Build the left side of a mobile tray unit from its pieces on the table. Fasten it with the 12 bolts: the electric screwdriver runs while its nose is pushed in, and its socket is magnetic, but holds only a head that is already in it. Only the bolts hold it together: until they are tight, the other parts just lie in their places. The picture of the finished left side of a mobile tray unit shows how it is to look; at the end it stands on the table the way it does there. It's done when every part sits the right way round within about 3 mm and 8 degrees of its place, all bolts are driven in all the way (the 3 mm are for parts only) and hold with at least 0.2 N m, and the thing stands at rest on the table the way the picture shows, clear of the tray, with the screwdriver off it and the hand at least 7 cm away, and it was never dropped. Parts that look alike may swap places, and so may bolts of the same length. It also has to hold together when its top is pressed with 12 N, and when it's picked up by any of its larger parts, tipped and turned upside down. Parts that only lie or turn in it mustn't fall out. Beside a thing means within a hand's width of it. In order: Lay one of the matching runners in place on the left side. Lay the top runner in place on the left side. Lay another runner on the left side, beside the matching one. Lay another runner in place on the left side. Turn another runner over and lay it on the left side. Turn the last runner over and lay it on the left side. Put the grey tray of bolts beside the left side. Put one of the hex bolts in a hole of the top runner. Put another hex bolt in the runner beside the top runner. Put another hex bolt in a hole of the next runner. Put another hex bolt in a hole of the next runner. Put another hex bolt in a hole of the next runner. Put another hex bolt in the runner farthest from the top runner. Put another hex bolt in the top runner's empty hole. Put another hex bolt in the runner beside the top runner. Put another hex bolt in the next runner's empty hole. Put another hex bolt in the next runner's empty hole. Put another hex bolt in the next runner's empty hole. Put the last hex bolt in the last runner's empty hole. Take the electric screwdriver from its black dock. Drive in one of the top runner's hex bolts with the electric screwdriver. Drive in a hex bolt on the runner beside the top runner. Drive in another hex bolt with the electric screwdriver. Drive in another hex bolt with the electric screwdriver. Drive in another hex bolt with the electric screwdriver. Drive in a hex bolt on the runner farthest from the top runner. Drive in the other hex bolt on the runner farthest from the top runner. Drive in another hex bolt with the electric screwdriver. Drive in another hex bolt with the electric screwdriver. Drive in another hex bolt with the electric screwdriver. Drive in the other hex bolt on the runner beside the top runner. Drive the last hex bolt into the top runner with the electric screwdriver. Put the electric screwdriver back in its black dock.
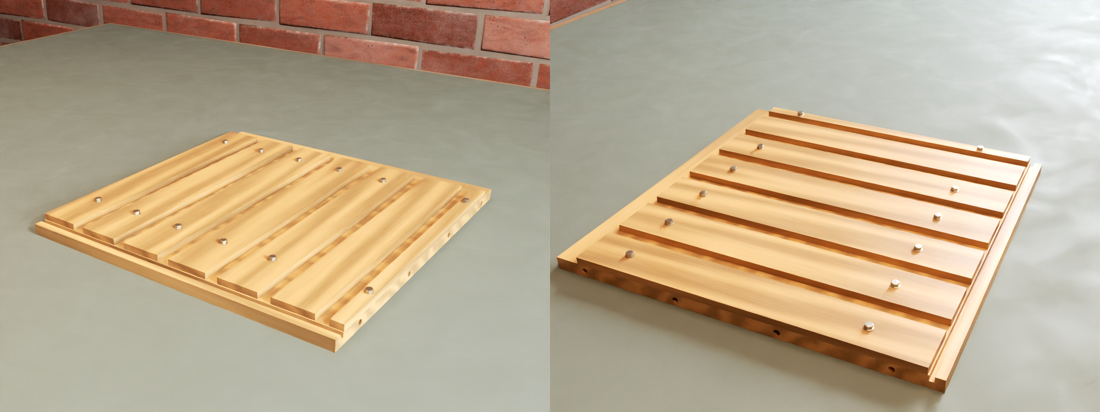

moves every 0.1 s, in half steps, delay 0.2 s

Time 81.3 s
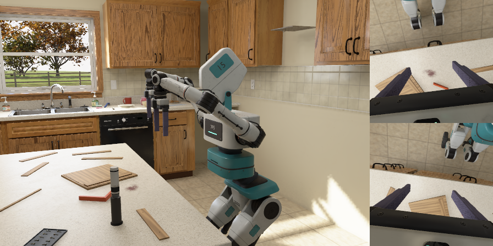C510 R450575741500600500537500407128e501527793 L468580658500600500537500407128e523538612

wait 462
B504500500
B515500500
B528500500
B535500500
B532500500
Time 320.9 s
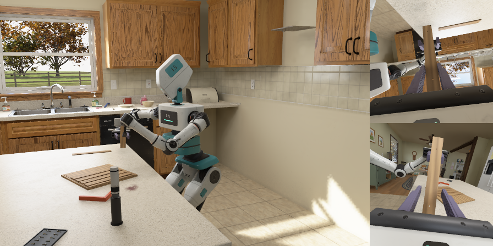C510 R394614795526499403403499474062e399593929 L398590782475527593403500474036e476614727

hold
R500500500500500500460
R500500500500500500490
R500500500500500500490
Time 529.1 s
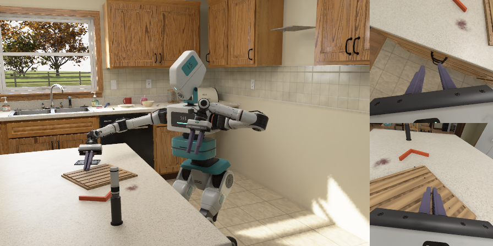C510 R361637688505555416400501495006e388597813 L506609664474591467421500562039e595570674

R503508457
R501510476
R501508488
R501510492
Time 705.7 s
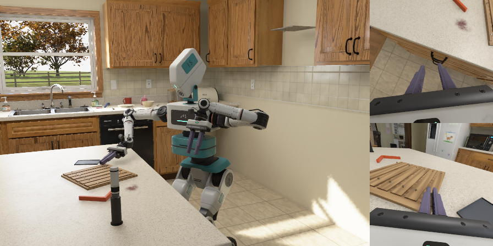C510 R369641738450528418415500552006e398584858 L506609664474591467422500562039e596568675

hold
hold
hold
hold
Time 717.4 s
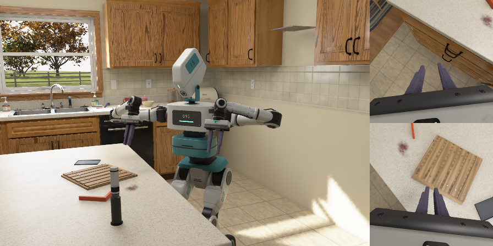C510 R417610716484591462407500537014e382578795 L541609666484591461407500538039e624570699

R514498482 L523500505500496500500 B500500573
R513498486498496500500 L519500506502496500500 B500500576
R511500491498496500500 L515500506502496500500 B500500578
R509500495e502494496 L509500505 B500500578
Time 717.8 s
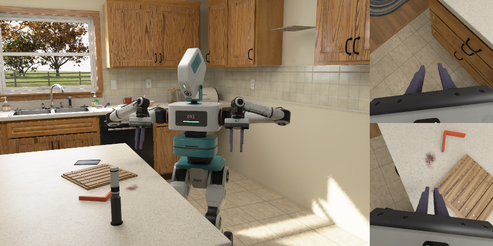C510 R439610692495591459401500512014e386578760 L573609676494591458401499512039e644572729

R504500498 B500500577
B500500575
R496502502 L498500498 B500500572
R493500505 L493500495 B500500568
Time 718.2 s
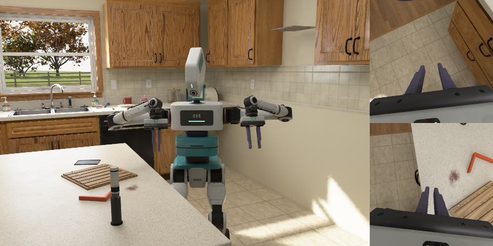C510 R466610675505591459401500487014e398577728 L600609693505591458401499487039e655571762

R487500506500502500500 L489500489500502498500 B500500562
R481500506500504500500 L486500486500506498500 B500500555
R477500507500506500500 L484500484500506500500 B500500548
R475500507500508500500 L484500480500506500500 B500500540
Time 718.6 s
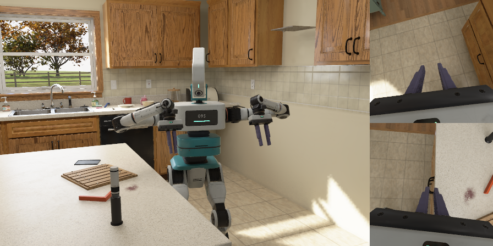C510 R487610668512591460405500470014e410577708 L615609708513591460405500470039e658570786

R471500507500508500500 L481500476500506500500 B500500531
R467500508500506500500 L479500474500508500500 B500500521
R465500508500508500500 L477498473500508500500 B500500511
R465500508500508500500 L476498471500508500500 B503500503
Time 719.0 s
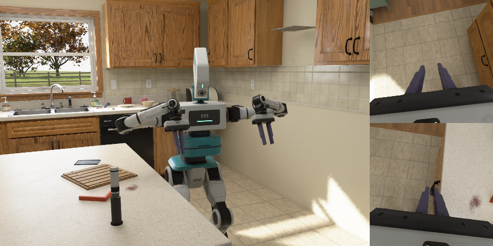C510 R492610667514591461406500465014e414577701 L619609713514591460406500466039e658569793

R469500508500506500500 L481500474500508500500 B515500500
R478500503500506500500 L488502481 B531500500
R492502497 L495504489500502500500 B544500500
L499502494 B549500500
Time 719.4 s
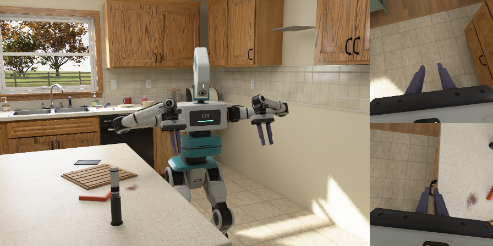C510 R488609662513590459405500470014e411577699 L617609703513591460405500470039e659568781

B546500501
B535500501
L498500502 B520500500
R496498504500500500500 B505500498
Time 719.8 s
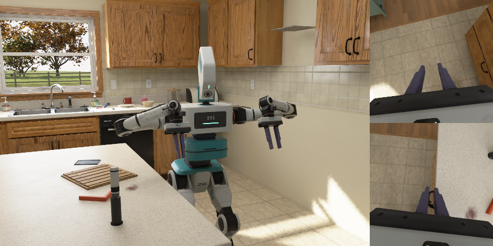C510 R494610642512591460405500470014e417577680 L623609683512591460405500470039e665568762

R495498505 L496498500500502500500 B498500495
R489498505500502500500 L491498493 B498500489
R484502504500504500500 L488500485500504500500 B499500482
R478502505500506500500 L486500484500506500500 B500500476
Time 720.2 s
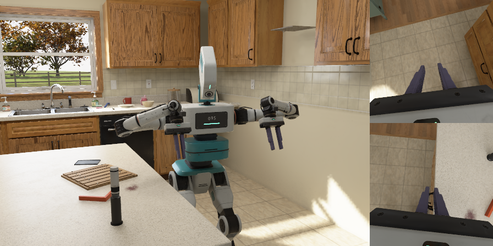C510 R491609643511591460404500472014e415577682 L621609680511591460404500473039e665568757

R477500509500506500500 L484498484498506500500 B501500470
R479500509500506500500 L484500484498506500500 B501500465
R481502508500504500500 L484502484500504500500 B500500459
R479500509500504500500 L482500486500504500500 B500500454
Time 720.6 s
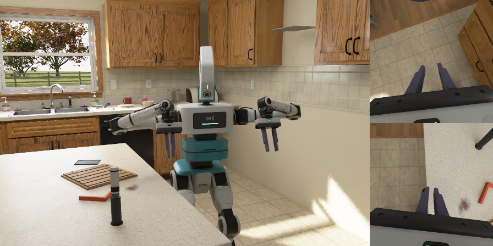C510 R476610648506591459401500486014e405576697 L609609668506591458401500486039e663568741

R481500508500506500500 L482498488500504500500 B500500449
R483500510 L484500488500504500500 B500500445
R485500512500504500500 L485500490500506500500 B500500440
R485500512500504500500 L485500492 B500500436
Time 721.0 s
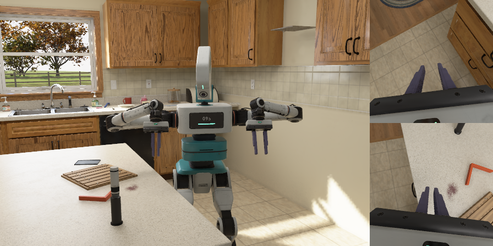C510 R455610660498591458400500505014e394576722 L589609654498591458400500505039e655567716

R487500510500504500500 L485500492500504500500 B500500432
R489500509500504500500 L485500494 B500500429
R489500509 L488500497498504500500e493492495 B500500426
R491500509500504500500 L490500497 B500500424
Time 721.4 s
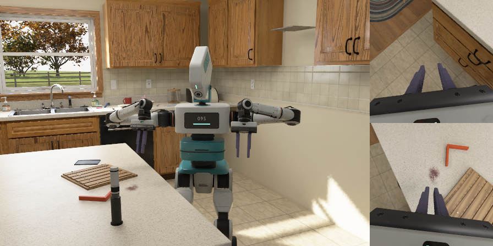C510 R433610681488591460404500528014e388576754 L561609642488591460404500528039e640567687

R493500509 L490498497500502500500 B500500421
R495500509502502500500 L490500499500502500500 B500500419
R495500509 L490500501 B500500418
R497498506500502500500 L494500501500502500500 B500500418
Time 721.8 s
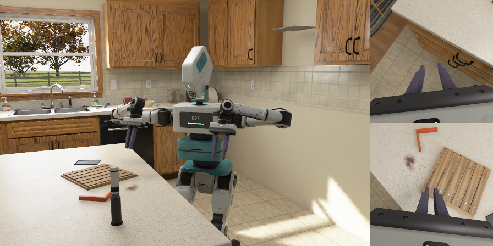C510 R414610708478591465415500553014e391575791 L529609637478591464415500553039e617566661

L496500500 B500500418
B500500417
R500500502 B500500417
B500500419
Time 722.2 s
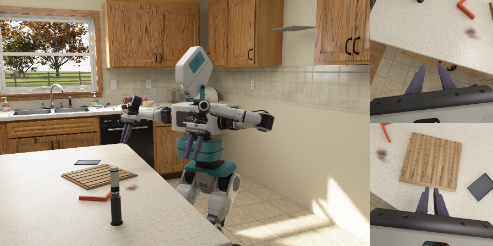C510 R404610740469591472432500573014e403575826 L495609642469591472432500573039e587566641

R500500498 L502498498 B500500421
R499500494 L504498498 B500500422
R499500494500498500500 L506500497500498502500 B500500424
R501500492 L508500497 B500500427
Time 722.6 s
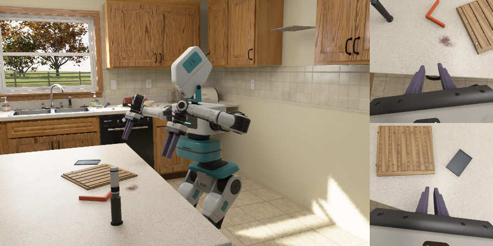C510 R402610771463591480452500588014e422575855 L467609653463591480452500588039e555566630

R501500490500498500500 L509500495500498500500 B500500430
R499500488 L509500493 B500500433
R497500488500498500500 L509500493500498500500 B500500437
R496500486500496500500 L511500491500496500500 B500500442
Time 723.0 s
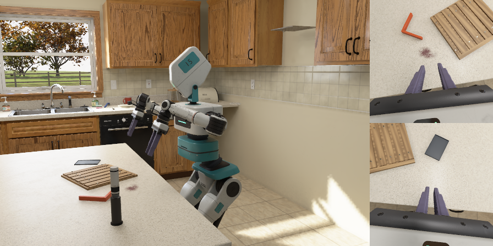C510 R406610796460591488471500596014e443575874 L446609668460591488471500596039e527566627

R494500485500496500500 L513500488500496500500 B500500447
R494500485500496500500 L513500488500496500500 B500500451
R494500485500496500500 L513500486500496500500 B500500456
R494500483500496500500 L513500486500496500500 B500500461
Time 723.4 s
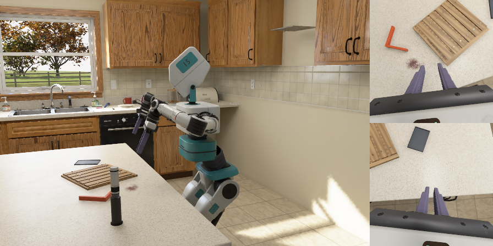C510 R412610813459591493485500599014e460576885 L433609680459591494485500599039e507567628

R492500481500496500500 L512500484500496500500 B500500467
R490500481500496500500 L512500484500494500500 B500500473
R490500481502494500500 L514500484500494500500 B500500478
R490500481502494500500 L514500482500494500500 B500500484
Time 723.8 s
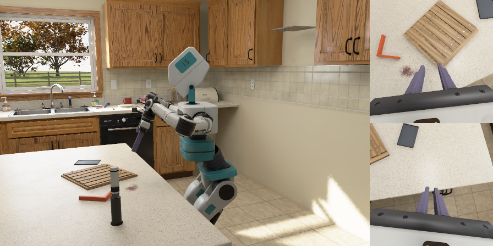C510 R416610821458591496492500600014e469576889 L427609687458591497492500600039e497567629

R489500479500494500500 L514500480500496500500 B500500490
R489500479 L514500480500496500500
R491500479500496500500 L514500482500494500500
R492500485500496500500 L511500487
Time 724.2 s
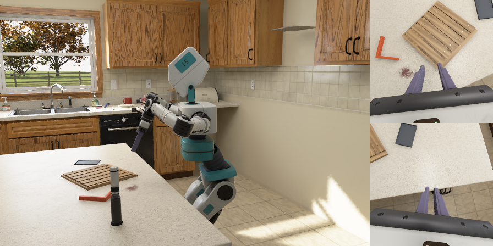C510 R415610821459591497491500600014e468577888 L428609686458591497491500600039e497568629

R495500493 L505500493
R498500496500498500500 L504500498
hold
L500500500
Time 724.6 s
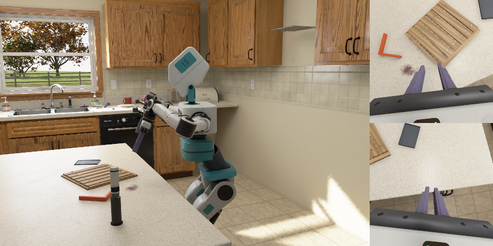C510 R414610818459591496489500599014e465577887 L429609684458591496489500599039e499568628

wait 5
L501500492500498500500
L501500476498492502500
L500498450496484504500
L501498423495474505500
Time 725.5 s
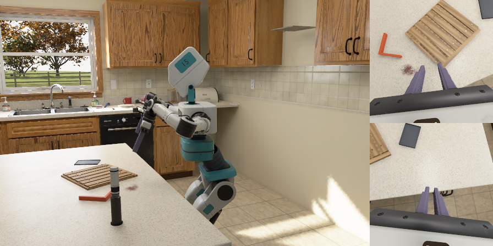C510 R414610818459591496489500599014e465577887 L430609683458591495488500599039e501569627

L503496403493468507505
L504496395493466509500
L503496391493464509519
L501496389493464507500
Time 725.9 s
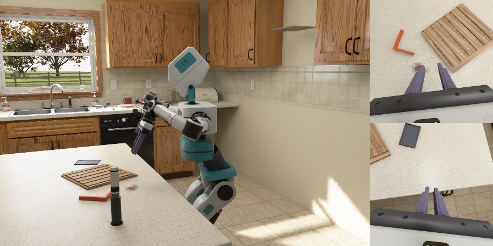C510 R414610818459591496489500599014e465577887 L430608665456588483468503595039e511571625

L501496391491464507534
L503496391491464509500
L505496391491464509535
L506496393491464507500
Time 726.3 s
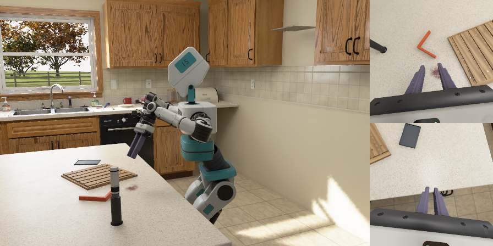C510 R414610818459591496489500599014e465577887 L430608640458584466443505582039e520574624

L504496393491464507500
L505496391493464509500
L506494393493464509500
L506494393491464509500
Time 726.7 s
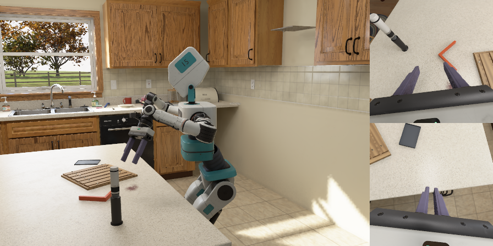C510 R414610818459591496489500599014e465577887 L431607616465580450422505563074e523574624

L506494395491464509500
L506494395491464509500
L502496397491468507500
L499502405493474507500
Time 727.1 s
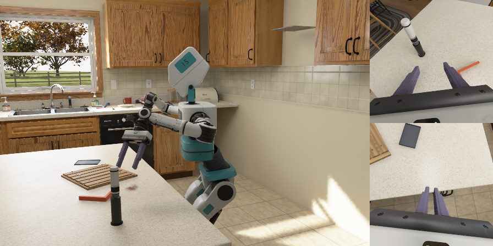C510 R414610818459591496489500599014e465577887 L433606592476575438408502539074e521575624

L496508418495482505500e482494500
L492512432496492502500
L490514449
L490512465
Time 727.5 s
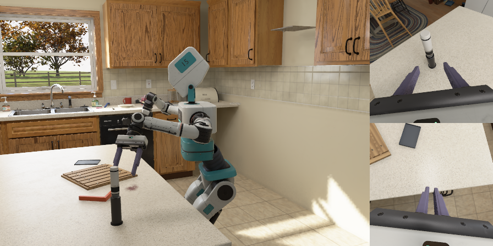C510 R414609818459591496489500599014e466576887 L433607571485571432402500521074e516574624

L492506483
L495502495
hold
hold
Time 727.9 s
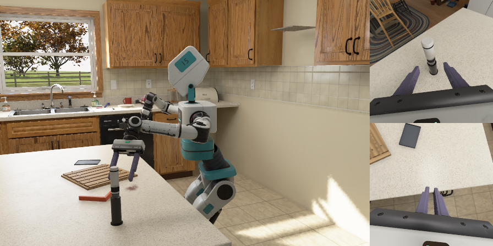C510 R414610818459591496489500599014e466576887 L432609565485571431402500521074e515574624

hold
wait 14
L499502492
L496504484
L495508472
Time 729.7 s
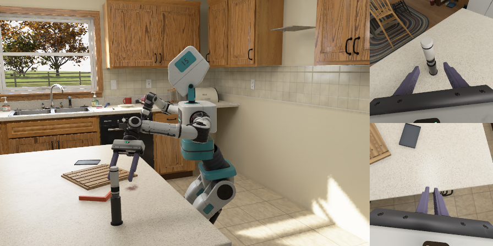C510 R414610818459591496489500599014e466576887 L431609564485571431402500522074e514574624

L491512461
L491512457
L491512461
L492508467
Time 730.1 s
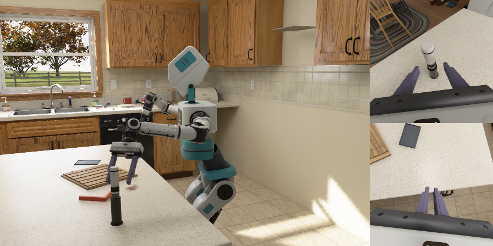C510 R414610818459591496489500599014e466576887 L430611557485571431402500521074e511575625

L495506472
L495506478
L496506482
L496504486
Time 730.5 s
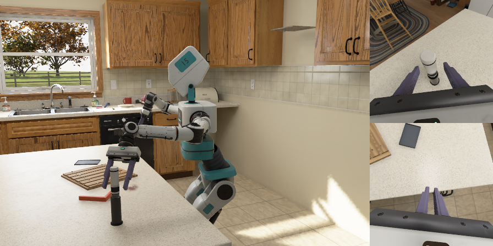C510 R414610818459591496489500599014e466576887 L429613550485571431402500522074e507575625

L499502492
L500500496
hold
hold
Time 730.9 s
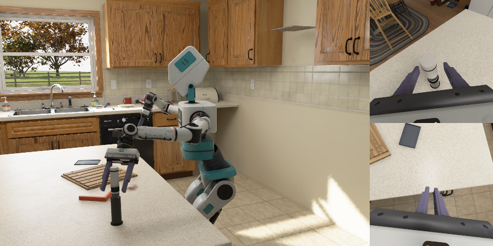C510 R414610818459591496489500599014e466576887 L428614548485571431402500522074e506576626

L500500500500500500460
L500500500500500500460
L500500500500500500460
hold
L500500500500500500460
L500500500500500500465
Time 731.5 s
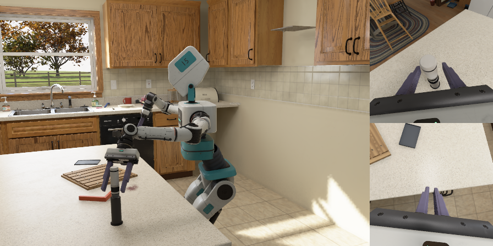C510 R414610818459591496489500599014e466576887 L428614548485571431402500522045e506576626

hold
hold
hold
hold
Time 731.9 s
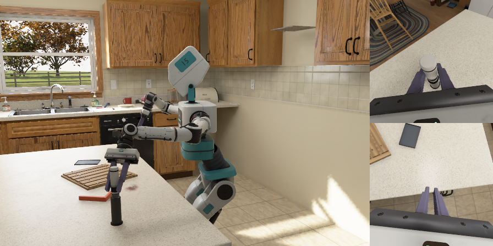C510 R414610818459591496489500599014e466576887 L428614548485571431402500522032e506576626

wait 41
L500494500
L500488500
L500470500
L502452500
L502440500
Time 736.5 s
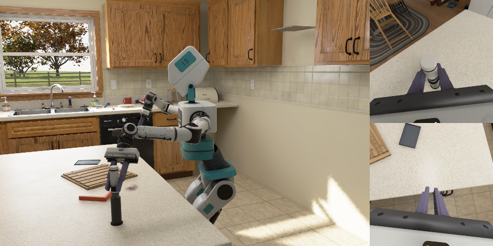C510 R414610818459591496489500599014e466576887 L428611547485571431402500522032e505575626

L500430500
L498424502
L500422502
L499432512498504502500
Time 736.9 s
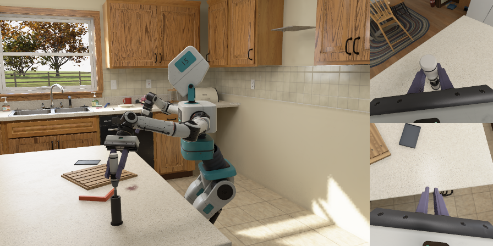C510 R414610818459591496489500599014e466576887 L428596547485571431402500522032e502571627

L495444529498508502500
L492468553500518500500
L489490576500528498500
L487504592500534500500
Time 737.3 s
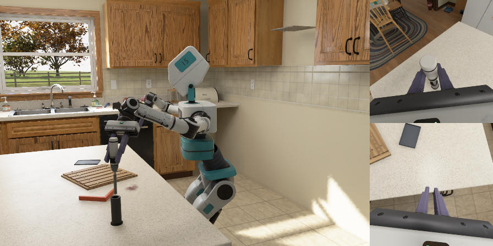C510 R414610818459591496489500599014e466576887 L427585554479571432404499529032e504569626

L486512602502536500500
L484514605502536500500
L484514605502536500500
L486514604502538500500
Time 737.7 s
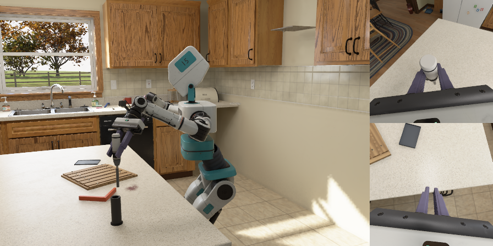C510 R414610818459591496489500599014e466576887 L424587576462570440415500553032e517572624

L486514604502538500500
L486516604502538498500
L486516604502538498500
L488514606502536500500
